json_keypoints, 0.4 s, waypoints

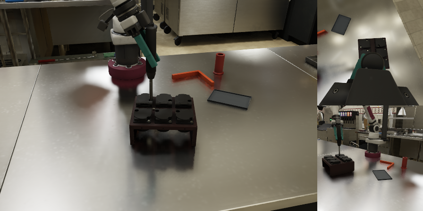R 442 29 224, 21 45 -87, 91 -41 1, 30. Camera 1201 -133 531, -84 19 -51, 22 98 1
{"arm": {"points": [417.0, -24.6, 328.2, 419.7, 39.3, 223.7, 465.2, 19.1, 224.4]}}

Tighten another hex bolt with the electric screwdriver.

{"arm": {"points": [415.2, -24.4, 323.9, 431.8, 33.4, 219.5, 450.6, 25.0, 219.9]}}
